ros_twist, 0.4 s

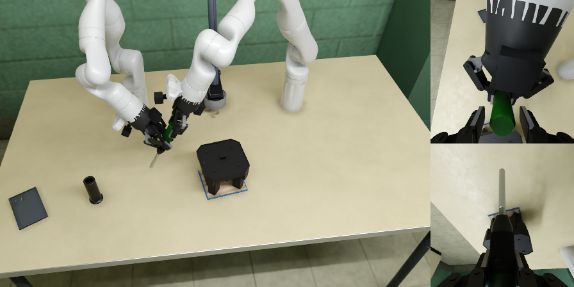R 431 -208 230, 10 57 -82, -98 18 0, 30. L 436 -177 297, -7 -41 -91, -100 2 8, 50. Camera 1292 -143 1121, -68 7 -73, 12 99 -1

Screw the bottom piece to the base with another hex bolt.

right_twist: {linear: {x: 0.000, y: 0.000, z: 0.000}, angular: {x: 0.00, y: 0.00, z: 0.00}}
right_gripper: {position: 0.000}
left_twist: {linear: {x: -0.004, y: -0.013, z: -0.030}, angular: {x: 0.00, y: 0.00, z: 0.00}}
left_gripper: {position: 0.050}
